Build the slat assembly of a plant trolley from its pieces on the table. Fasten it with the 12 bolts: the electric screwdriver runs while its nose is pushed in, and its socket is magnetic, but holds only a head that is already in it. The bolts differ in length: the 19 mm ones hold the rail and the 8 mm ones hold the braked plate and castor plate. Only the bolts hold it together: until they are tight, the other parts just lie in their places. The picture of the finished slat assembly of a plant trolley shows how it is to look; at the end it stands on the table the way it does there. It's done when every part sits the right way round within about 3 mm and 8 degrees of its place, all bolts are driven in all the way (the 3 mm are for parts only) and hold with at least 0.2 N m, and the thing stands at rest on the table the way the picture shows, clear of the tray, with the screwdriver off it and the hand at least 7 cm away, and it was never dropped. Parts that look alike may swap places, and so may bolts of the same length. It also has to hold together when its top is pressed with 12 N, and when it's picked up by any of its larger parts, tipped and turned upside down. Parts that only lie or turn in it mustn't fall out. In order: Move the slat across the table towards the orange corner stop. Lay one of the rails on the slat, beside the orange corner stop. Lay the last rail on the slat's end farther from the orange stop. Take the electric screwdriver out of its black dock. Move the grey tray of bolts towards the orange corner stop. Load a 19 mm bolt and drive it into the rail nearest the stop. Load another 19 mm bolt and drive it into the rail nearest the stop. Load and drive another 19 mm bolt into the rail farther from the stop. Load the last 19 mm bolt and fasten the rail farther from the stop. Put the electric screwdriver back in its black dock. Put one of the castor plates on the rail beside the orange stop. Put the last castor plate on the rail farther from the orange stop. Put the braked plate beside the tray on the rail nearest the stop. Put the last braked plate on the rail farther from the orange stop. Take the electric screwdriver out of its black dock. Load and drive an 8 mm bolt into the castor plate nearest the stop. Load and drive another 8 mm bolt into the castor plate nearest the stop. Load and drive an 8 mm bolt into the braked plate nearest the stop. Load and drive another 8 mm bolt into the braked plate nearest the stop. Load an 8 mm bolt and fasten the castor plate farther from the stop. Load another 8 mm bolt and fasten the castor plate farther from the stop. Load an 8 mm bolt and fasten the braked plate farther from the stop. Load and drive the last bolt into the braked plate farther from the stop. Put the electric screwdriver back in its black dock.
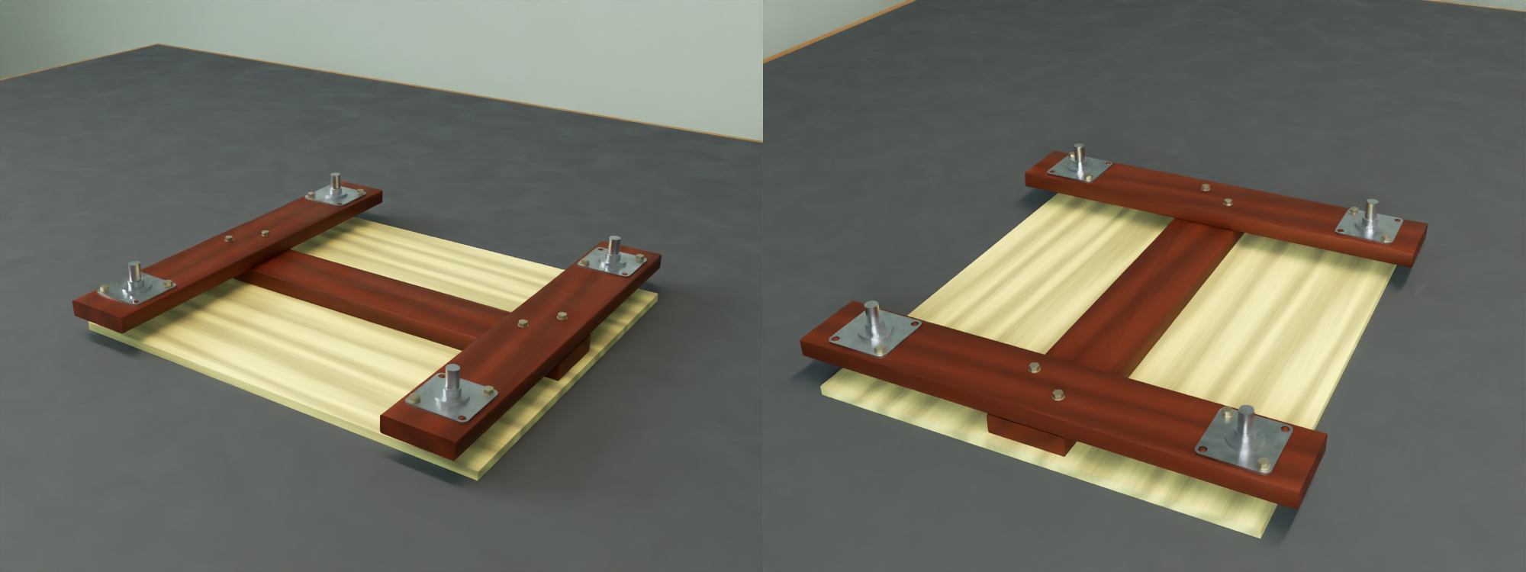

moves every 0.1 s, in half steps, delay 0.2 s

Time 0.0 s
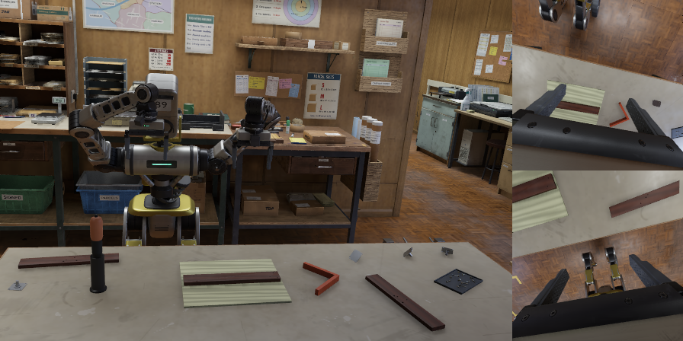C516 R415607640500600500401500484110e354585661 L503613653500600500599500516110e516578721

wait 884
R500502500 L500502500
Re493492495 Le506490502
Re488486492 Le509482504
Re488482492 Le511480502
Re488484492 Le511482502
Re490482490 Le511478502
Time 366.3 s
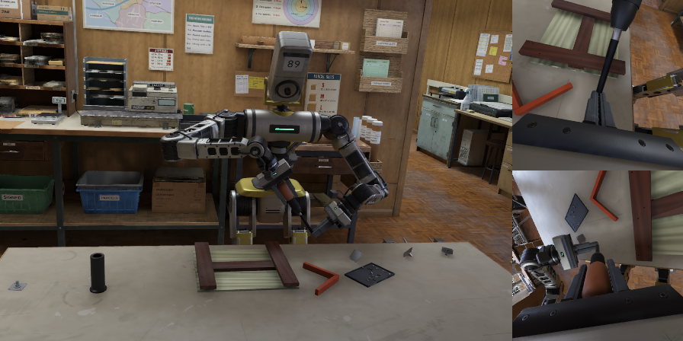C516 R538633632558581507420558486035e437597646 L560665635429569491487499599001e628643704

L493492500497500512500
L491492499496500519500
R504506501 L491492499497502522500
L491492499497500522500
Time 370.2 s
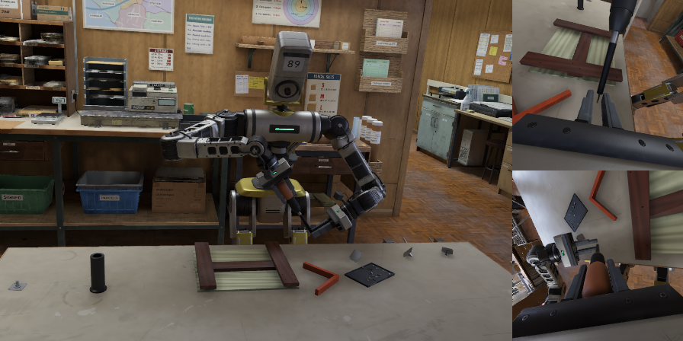C516 R537632633557582507419558486035e436596647 L559664635418557490488500599016e627645708

R493492486498500511500 L532488500508486498503
R490494472498500521500 L540496491517470497500
R483498457496500531500 L546506483525454495495
R482502442494500544500 L549514475532440493500e511496522
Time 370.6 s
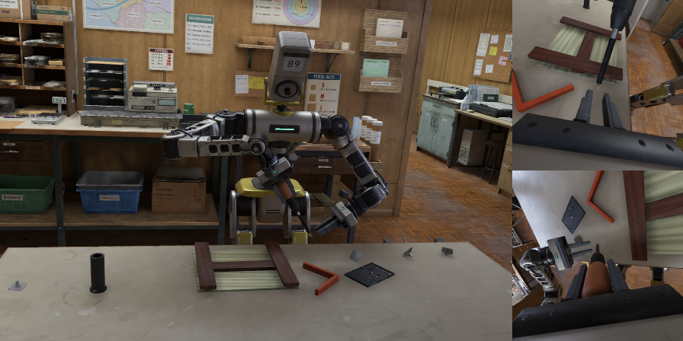C516 R536631630552585506416553486035e437595646 L564662635420559486480496598019e630643709

R482506430491500552500 L552518473538430490500
R485508434492500550500 L552522473540426491500
R486508442494500544500e572464479 L551522474540426491500
R489504459496500531500 L551524479540426491500e491506492
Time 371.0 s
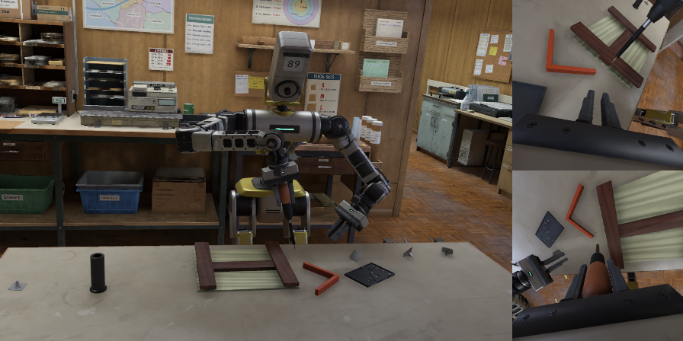C516 R532632618521598502404521484035e450588639 L575665630435569468438476575014e633642714

R495502475496500519500e536486493 L551526482541426489503
R497504491 L551528482541426489500e483518469
R501496496e504490501 L553522478538426490495
R499502502500500500500 L552528484540424491500e477512455
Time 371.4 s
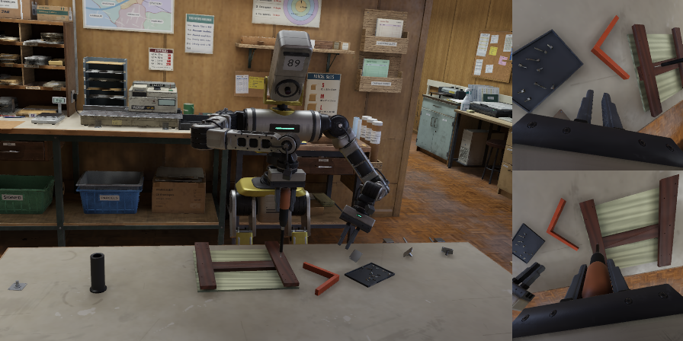C516 R531633610501600500401501484035e462583636 L586670625460584462409467523017e631642713

L552522484540424491496
L548522487541426489500
L544524489541428489500e494474438
L538520490536434490500e513456441
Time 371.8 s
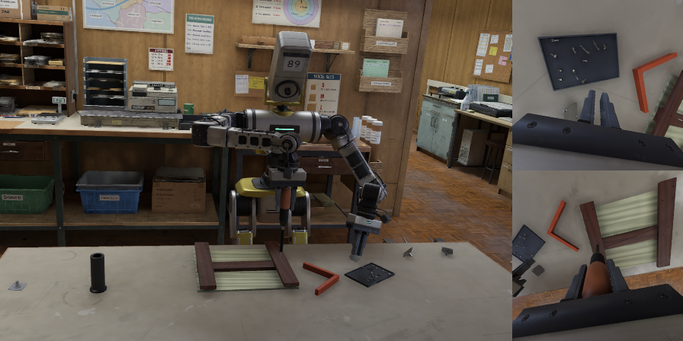C516 R531634610501600500401501484035e463581636 L597676621485595474411475462011e627643703

L539516493530442491500e515456450
L527510496522458493500
L515504496514474497500
L506500499506488499500
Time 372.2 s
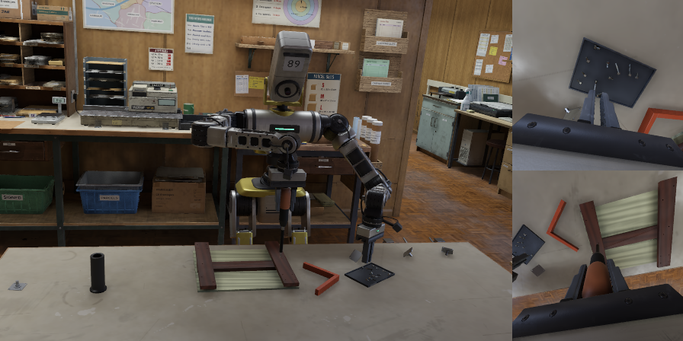C516 R530634610501600500401501484035e463581636 L605680619498600496437496422011e627636691

L503500499
L500500500500500500500
hold
hold
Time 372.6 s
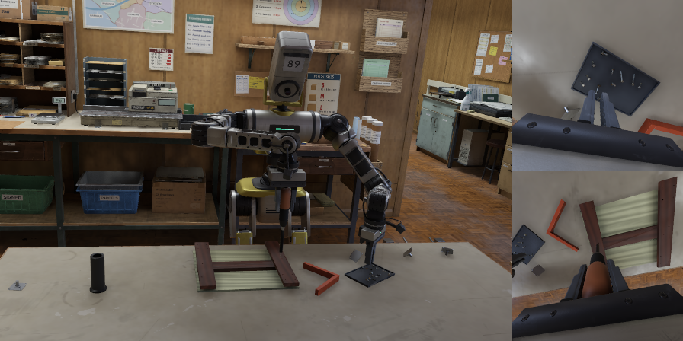C516 R530634610501600500401501484035e463581636 L607680619500600500444500417011e626635688

hold
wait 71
L500502500
R499504502 L500510500500502500500
R497510501 L499518502500504500500
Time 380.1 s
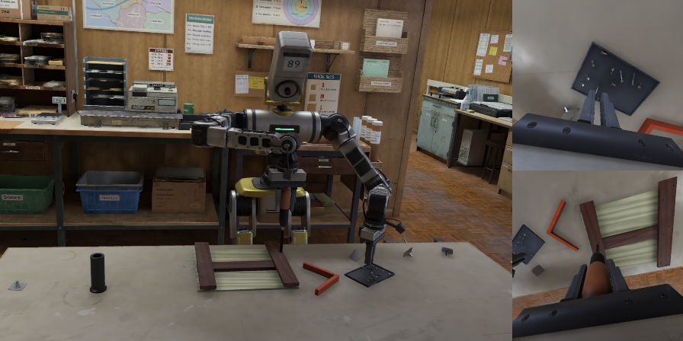C516 R530634610501600500401501484035e463581636 L607680619499600500444500417011e626635688

R496516502 L498524503500504500500
R497516501 L499524502500504500500
R500512500 L499520502500504500500
R500508500 L500514500
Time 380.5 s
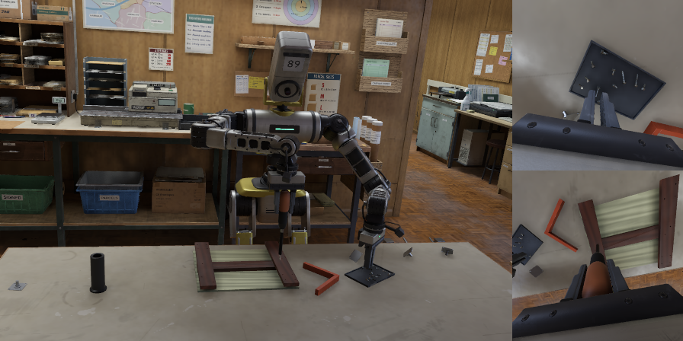C516 R530637610501600500401501484035e462582636 L606684619500600500442500419011e625636689

R500506500 L500510500
R499504502 L500508500
hold
hold
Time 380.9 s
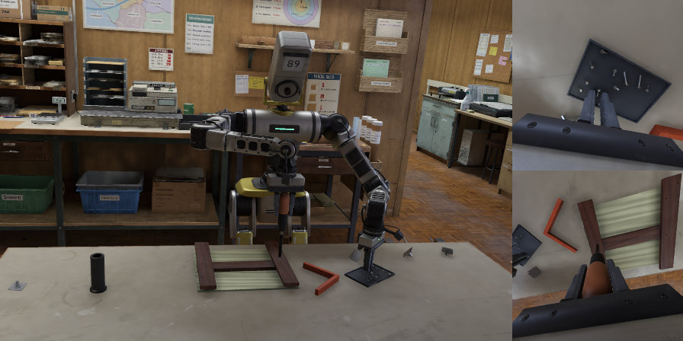C516 R530638610501600499401501484035e462584636 L606686619500600500441499420011e625636689

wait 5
R501498498
R500496500
R500500500
R500502500
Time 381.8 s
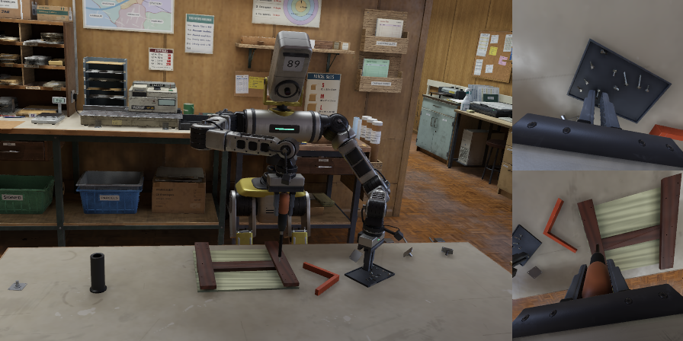C516 R530638610501600499401501484035e462584636 L606686619500600500441500420011e625637689

R500504500
R498506499
hold
hold
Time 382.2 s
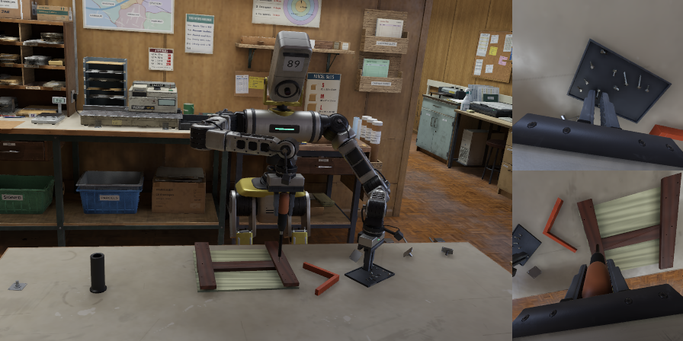C516 R530638610501600499401501484035e462584636 L606686619500600500441500420011e625636689

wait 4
R500502500
R499498497
R499498497
hold
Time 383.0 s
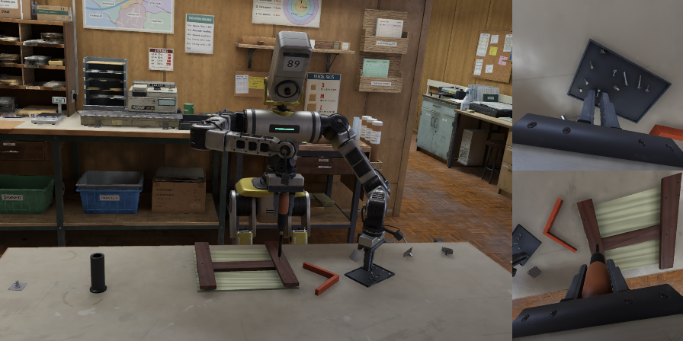C516 R530638610501600500401501484035e462584636 L606686619500600500441500420011e625637689

R501502498499500502500
R501506498
hold
hold
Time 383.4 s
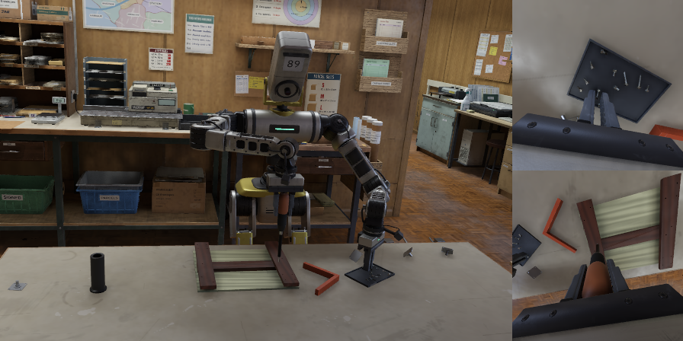C516 R529638610501600499401501484035e462584636 L606686619500600500441500420011e625637689

hold
hold
hold
hold
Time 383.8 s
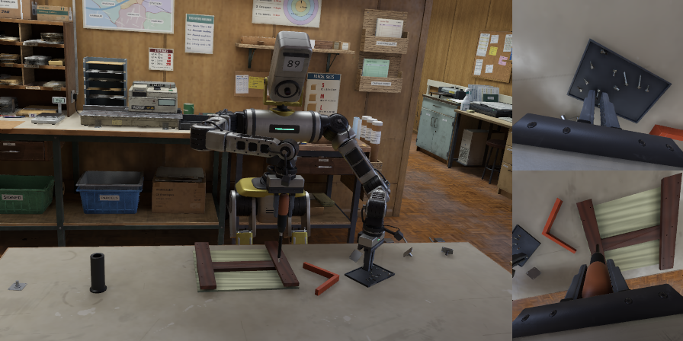C516 R530639610500600499401500484035e462584636 L606686619500600500441500420011e625637689

hold
R501500498
hold
hold
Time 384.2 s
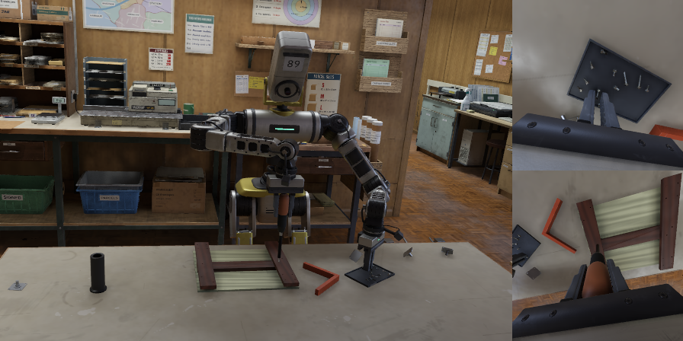C516 R529639610500600499401500484035e462584636 L606686619500600500441500420011e625637689

hold
hold
hold
hold
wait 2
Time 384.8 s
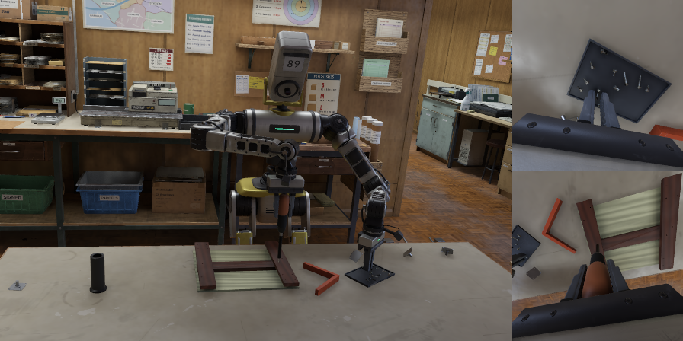C516 R530639610500600499401500484035e462584636 L606686619500600500441500420011e625636689

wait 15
R500500500 L500508500500500500489
R500506500
R500510500 L500504500
R500514500 L499498502
R500516500 L497488508500504500500
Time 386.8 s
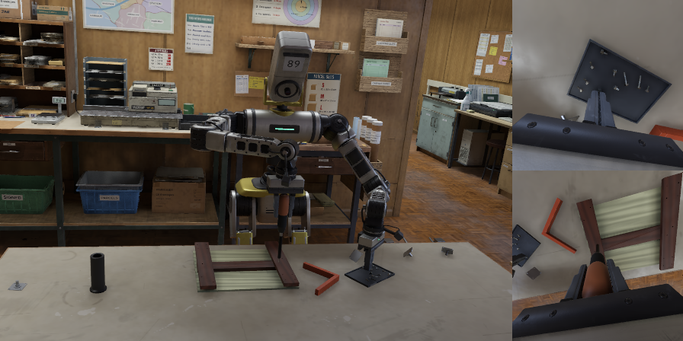C516 R530640610500600499401500484035e462585636 L606686619500600500441500420002e625636689

R500514500 L490476518497510501500
R500516500 L477470530496516499500
R498516499 L461470551494526498500
L448470566491534499500e538494540
